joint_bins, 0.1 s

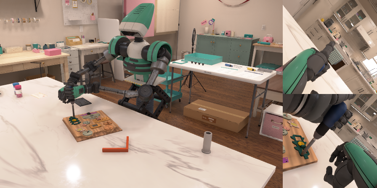R joints 44 44 -46 101 37 -41 22, 606 -133 87, 31 16 -94, 84 41 35, 4, tips 17 33 106, 18 61 108, 6 43 74, -10 40 66, -22 39 60. L joints 47 10 -59 85 135 45 -10, 649 -95 212, 65 -76 2, -76 -65 -1, 0, tips 66 -95 79, 21 -40 77, 5 -39 76, -11 -35 73, -29 -44 74. Torso joints 230. Base. Camera 1405 1267 713, -70 -63 -34, -68 74 2

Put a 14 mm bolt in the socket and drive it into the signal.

128 128 128 128 128 128 128 9 128 128 128 128 128 128 128 128 128 128 128 128 128 128 128 128 128 128 128 128 128 128 0 128 128 128 128 128 128 128 128 128 128 128 128 128 128 128 128 128 128 128
